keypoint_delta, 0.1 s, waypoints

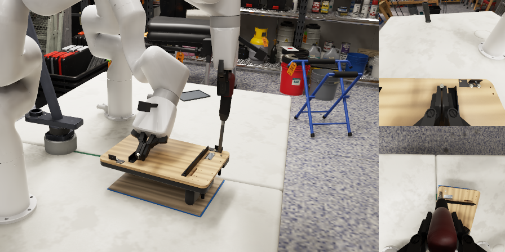R 110 317 997, 8 99 -7, -26 -5 -96, 34. L -97 490 932, -30 63 -72, -92 0 38, 2. Camera 610, 2 40 91, 100 -5 0

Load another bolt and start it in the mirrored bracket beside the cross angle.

R499500501490499468508502533 L500498499503500500494500503
